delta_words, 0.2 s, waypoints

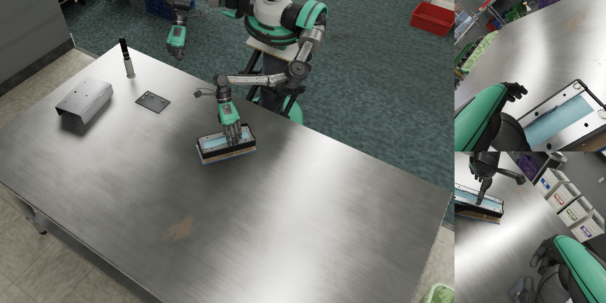R -204 1087 1423, 0 100 0, -21 0 -98, 7, tips 17 31 106, 18 63 108, 6 43 74, -10 40 66, -22 40 59. L -15 1240 1119, 0 100 0, -32 0 95, 96, tips 15 21 118, 21 -115 119, 4 -115 120, -12 -116 116, -28 -113 96. Base. Camera 1349, 0 77 63, 100 1 0

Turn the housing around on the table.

R tipaway 0 close 1t500500500i500500500m500500500r500500498l500500499 L left 1 down 13 tipleft 1t500500500l500499499 B500501500
